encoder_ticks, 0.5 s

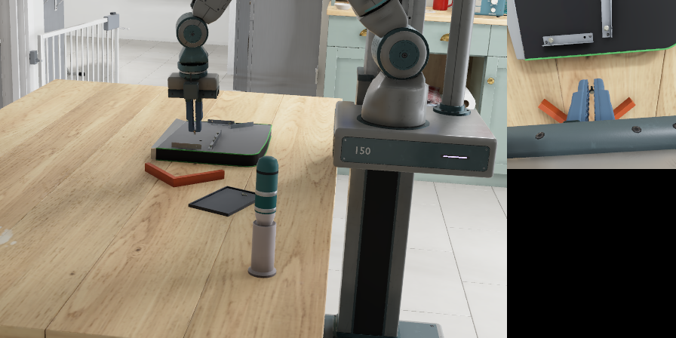R joints 84 33 0 113 -8 36 -78, 88 -452 99, -9 4 -100, -1 100 4, 6. Torso joints 506. Base. Camera 1964 -152 581, -95 -8 -29, -10 99 4
3004,2427,2047,3338,1962,2461,1157,6,506,0,0,2048

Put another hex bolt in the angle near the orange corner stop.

3320,2492,2212,3341,2117,2396,853,0,506,0,0,2048
